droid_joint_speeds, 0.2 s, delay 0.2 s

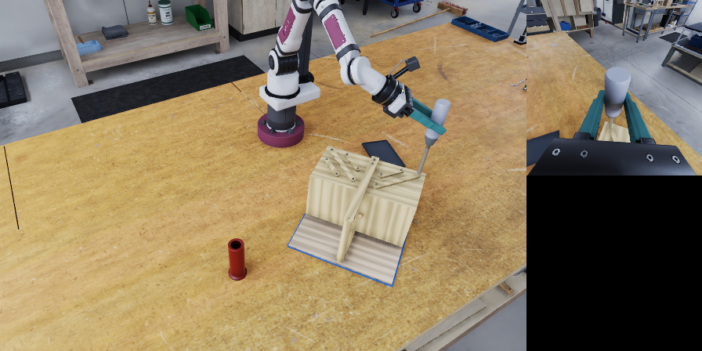R joints 9 22 98 60 59 59, 533 97 331, 57 66 -48, 75 -66 -1, 33. Camera 1007 -669 880, -64 38 -67, 50 86 1

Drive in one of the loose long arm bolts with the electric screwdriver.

[0.00, 0.00, 0.00, 0.01, 0.00, -0.01, 1.00]
